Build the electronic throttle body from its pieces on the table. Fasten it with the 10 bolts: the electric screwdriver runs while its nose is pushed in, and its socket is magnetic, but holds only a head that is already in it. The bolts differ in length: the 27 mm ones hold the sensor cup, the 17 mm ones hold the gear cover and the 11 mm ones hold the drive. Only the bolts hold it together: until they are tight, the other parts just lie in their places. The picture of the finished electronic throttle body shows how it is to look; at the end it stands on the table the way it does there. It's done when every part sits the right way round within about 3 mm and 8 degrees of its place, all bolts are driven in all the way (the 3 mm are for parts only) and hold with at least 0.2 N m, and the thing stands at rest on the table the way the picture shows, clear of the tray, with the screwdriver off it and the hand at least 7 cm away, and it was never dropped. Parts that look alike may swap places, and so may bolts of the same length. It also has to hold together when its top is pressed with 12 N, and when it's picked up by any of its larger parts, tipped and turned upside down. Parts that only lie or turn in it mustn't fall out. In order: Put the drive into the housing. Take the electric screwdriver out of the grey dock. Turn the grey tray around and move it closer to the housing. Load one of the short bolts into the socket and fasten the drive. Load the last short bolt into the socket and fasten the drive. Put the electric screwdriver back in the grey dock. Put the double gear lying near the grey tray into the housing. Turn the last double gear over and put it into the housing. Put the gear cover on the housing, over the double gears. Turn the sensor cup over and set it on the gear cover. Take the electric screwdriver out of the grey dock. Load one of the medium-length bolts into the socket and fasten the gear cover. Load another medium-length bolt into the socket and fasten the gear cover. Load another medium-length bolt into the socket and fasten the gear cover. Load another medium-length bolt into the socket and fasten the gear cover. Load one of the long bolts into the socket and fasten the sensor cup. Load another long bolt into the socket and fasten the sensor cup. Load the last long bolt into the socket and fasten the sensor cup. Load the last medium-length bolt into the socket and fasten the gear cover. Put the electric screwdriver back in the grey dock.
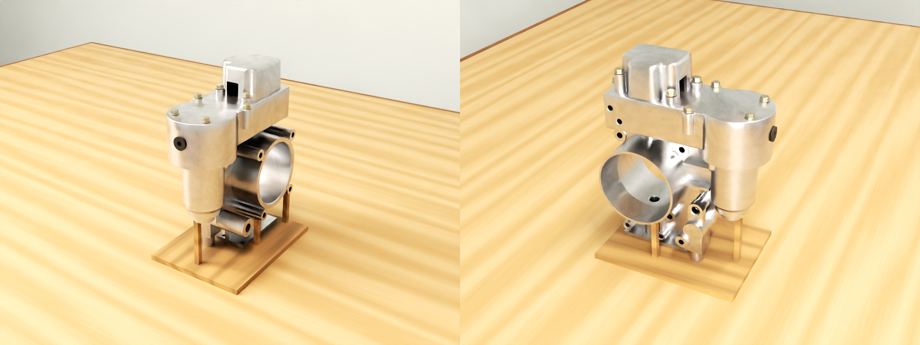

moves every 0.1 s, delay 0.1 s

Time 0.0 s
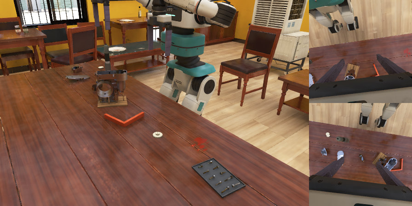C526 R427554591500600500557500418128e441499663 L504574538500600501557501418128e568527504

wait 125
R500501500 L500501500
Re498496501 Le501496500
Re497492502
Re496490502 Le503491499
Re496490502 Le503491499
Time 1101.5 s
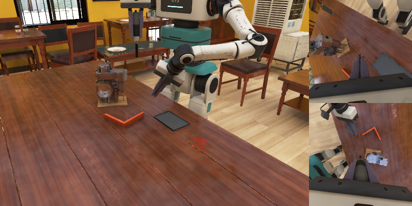C526 R478556532500600499402500479030e439503596 L497613503453578541586551501003e601556493

L478477528528482502500
L479477528528484501500
L480477528529485501500
L481477529530487501500
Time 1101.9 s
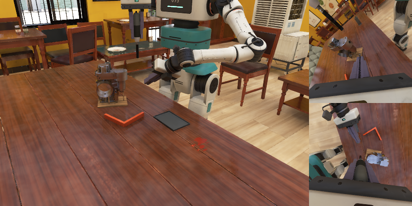C526 R479557532501600499402501479030e439503596 L488603516439556556579542544003e602560495

L483477529531489500500
L484478527530491499500
L486480524527493499500
L490485517521495499500
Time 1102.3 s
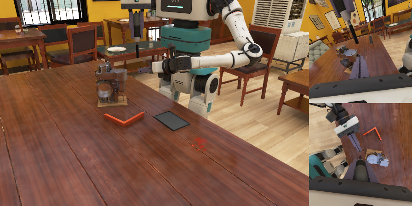C526 R479557532501600499402501479030e439503596 L481593528430529565570513570003e601567500

L493490511513497499500
L496496505506499500500
L499499502502500500500
hold
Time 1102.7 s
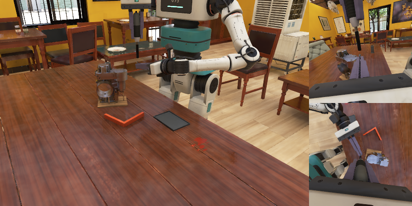C526 R479557532501600499402501479030e439503596 L478589532428519566568500574003e600571503

R500499500
hold
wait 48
R500501500499491500500
R500506499499470500500
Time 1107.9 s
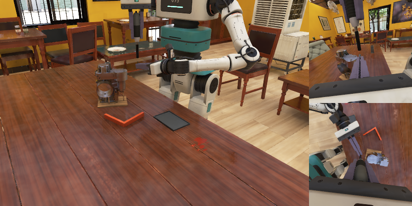C526 R479557532501600499403501477030e439503596 L478589532428519566568500574003e600571503

R500509499500453500500
R500508499500447500500e500507498
R500505499500454500500
R499503500500476500500
